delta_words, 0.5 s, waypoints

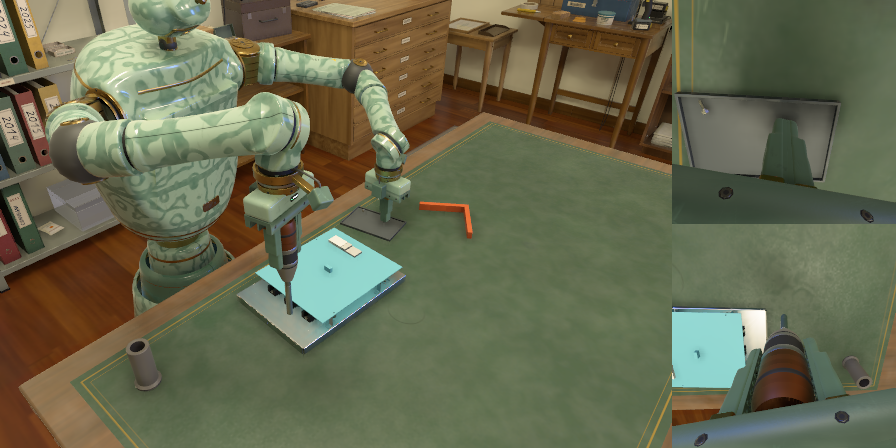R -82 487 631, 0 100 -1, -51 0 -86, 38. L 125 753 1129, -1 100 0, 74 1 -67, 0. Base. Camera 775, 0 57 82, 100 1 0

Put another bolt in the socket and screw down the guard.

R up 1 close 10 L left 9 down 2 near 10 tipaway 0
